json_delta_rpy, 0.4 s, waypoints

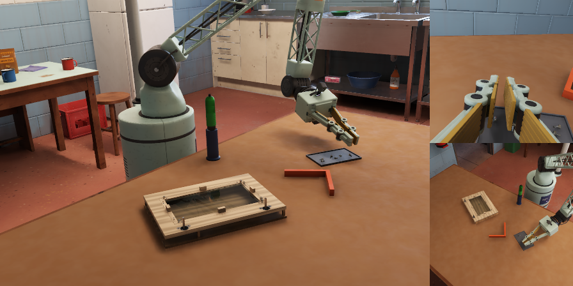R 536 -490 68, 9 -95 -31, -100 -8 -4, 11. Base. Camera -255 -1655 574, 26 90 -35, 95 -30 -5

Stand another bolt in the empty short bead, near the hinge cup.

{"arm": {"position": {"x": 6.3, "y": 16.5, "z": -27.0}, "rotation": {"roll": 1.2, "pitch": 2.5, "yaw": 3.5}}, "base": {"forward": 0.0, "left": 0.1, "turn_left": 0.0}}
